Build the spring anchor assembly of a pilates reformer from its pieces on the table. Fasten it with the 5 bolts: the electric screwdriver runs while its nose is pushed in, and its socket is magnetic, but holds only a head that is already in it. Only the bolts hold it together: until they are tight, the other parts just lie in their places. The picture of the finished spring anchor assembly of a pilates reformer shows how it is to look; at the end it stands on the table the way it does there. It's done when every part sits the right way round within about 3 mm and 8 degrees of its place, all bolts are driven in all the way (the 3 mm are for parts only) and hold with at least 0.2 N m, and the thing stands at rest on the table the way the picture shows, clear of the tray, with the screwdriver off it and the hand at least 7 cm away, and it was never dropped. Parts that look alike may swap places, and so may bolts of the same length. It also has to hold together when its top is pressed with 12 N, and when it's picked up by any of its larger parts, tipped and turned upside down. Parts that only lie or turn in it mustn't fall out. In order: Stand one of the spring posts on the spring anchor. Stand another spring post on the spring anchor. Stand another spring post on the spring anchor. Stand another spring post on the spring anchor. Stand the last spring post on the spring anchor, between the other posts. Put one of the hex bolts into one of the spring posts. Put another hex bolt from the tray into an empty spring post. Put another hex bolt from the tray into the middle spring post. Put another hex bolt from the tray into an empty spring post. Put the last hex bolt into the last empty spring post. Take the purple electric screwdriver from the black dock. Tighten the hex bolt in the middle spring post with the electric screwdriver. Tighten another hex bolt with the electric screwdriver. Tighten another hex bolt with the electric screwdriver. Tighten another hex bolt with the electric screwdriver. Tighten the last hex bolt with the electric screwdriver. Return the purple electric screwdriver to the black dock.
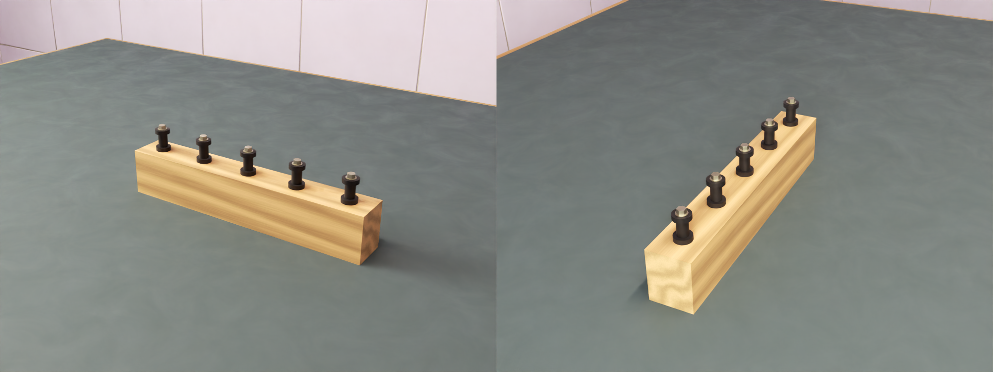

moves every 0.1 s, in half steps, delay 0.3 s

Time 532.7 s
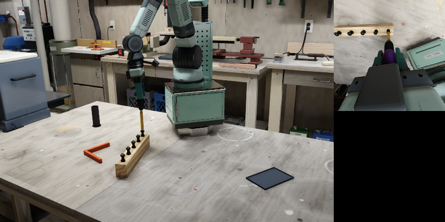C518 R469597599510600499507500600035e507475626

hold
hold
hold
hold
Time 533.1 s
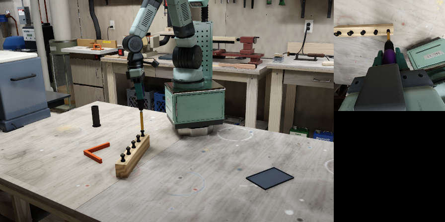C518 R469598599510599500507500600035e506475625

R503506501
hold
R503506501
hold
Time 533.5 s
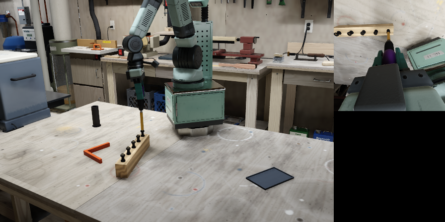C518 R469598599510599500507500600035e506475625

R500506500
hold
R502506499
hold
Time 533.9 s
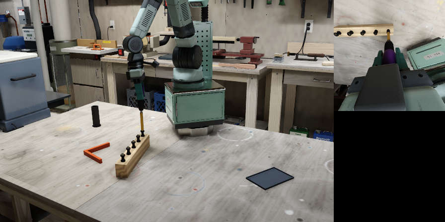C518 R469598599510600499507500600035e506475625

hold
hold
hold
R503506501
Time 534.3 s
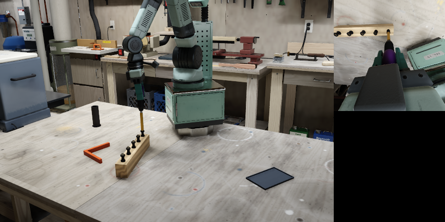C518 R469598599510599500507500600035e506475625

hold
hold
hold
hold
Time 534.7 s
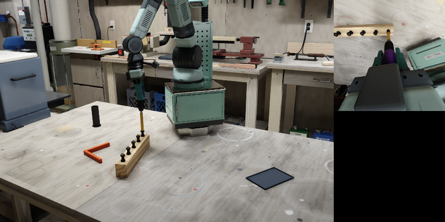C518 R469599599510599499507500600035e506475625

hold
hold
R502502499
R500498500
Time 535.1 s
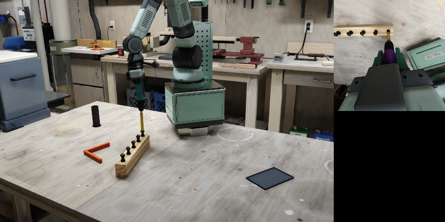C518 R469599599510599499507500600035e506475625

R500496500
hold
hold
hold
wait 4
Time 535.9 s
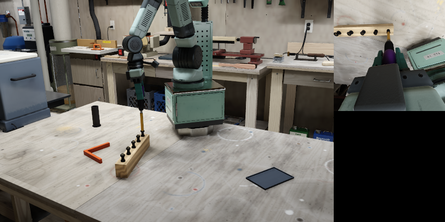C518 R469598599510599499507500600035e506475625

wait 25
R500500500500498500500
R500500500500496500500
R501494502500494500500
R501480502
R499472503500498500500
hold
R500496500
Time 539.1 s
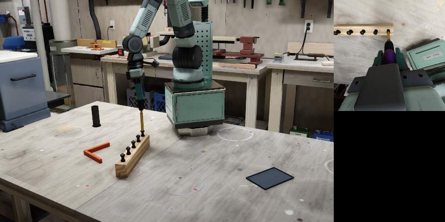C518 R469598599510599500504500600035e506475625

hold
hold
hold
hold
hold
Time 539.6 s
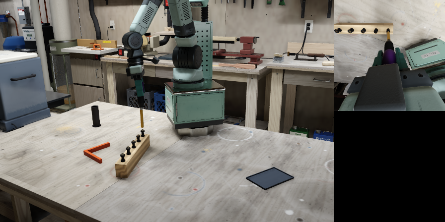C518 R469594600510599500503500600035e508474628

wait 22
R498490501500498500500
R495474503499496498500
R485462514501492497500
R469462533500484496500
R458468551500474493500
R451476562500468493500
R444482569501466495500
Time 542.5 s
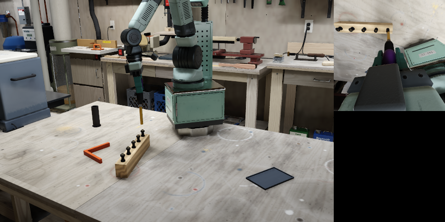C518 R468590601511599500500500600035e509473632

R440484571503466493500
R439486574504464495500
R439492577502464496500
R441496573501464497500
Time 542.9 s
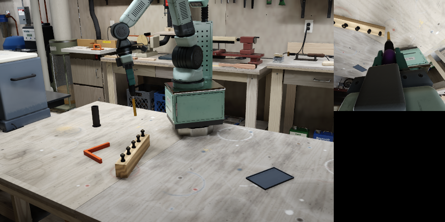C518 R457584614516599503478501597035e506473633

R437498573502464499500
R436500571503464501500
R432502574501464502500
R431500572498464501500
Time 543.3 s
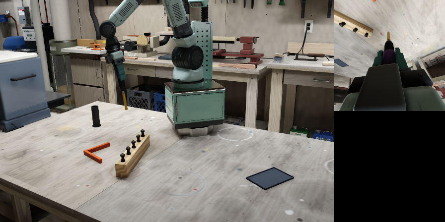C518 R443582630518598509452501588035e498475632

R429498576498464501500
R430498577498464504500
R429502576498464504500
R431502572496466505500
